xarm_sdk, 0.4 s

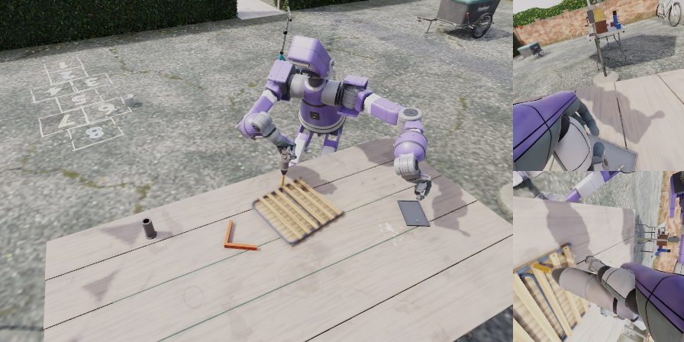R 558 48 185, 54 54 -64, -83 47 -30, 0, tips 70 93 79, 21 37 84, 5 38 73, -12 43 47. L 468 593 129, 13 29 -95, 92 -38 1, 4, tips 18 -33 106, 18 -61 108, 7 -43 74, -10 -40 66. Base. Camera 1595 383 1063, -69 -33 -64, -43 90 -1
right.set_servo_cartesian([557.8, 48.0, 185.2, -154.7, 44.6, -101.5])
right.set_gripper_position(0)
right.move_thumb(70.4, 93.0, 78.8)
right.move_index(21.0, 36.9, 83.7)
right.move_middle(4.6, 38.2, 72.7)
right.move_ring(-12.4, 42.6, 47.0)
left.set_servo_cartesian([468.2, 593.2, 129.1, 179.6, -18.2, 67.7])
left.set_gripper_position(35)
left.move_thumb(17.5, -33.3, 106.3)
left.move_index(18.2, -61.2, 108.1)
left.move_middle(6.6, -43.5, 74.0)
left.move_ring(-10.0, -39.9, 66.0)
base.move(0.0, 0.0, 0.0)

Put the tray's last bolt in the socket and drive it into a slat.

right.set_servo_cartesian([594.5, 32.0, 178.1, -175.9, 46.1, -116.7])
right.move_thumb(64.6, 95.4, 80.7)
right.move_index(21.0, 35.6, 78.2)
right.move_middle(5.4, 39.3, 65.8)
right.move_ring(-13.1, 45.3, 46.4)
left.set_servo_cartesian([468.1, 593.1, 129.0, 179.6, -18.2, 67.7])
left.set_gripper_position(34)
left.move_thumb(17.5, -33.3, 106.6)
left.move_index(18.1, -60.5, 108.1)
left.move_middle(6.5, -43.5, 73.6)
left.move_ring(-10.0, -40.3, 65.7)
